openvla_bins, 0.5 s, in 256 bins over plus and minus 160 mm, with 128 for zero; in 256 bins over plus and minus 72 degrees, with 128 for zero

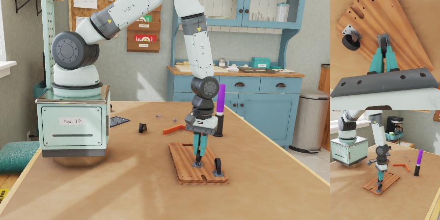R 117 139 1010, -4 96 26, -92 -14 36, 11. Camera 453, 4 -96 -26

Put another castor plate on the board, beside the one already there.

117 111 105 129 112 124 1
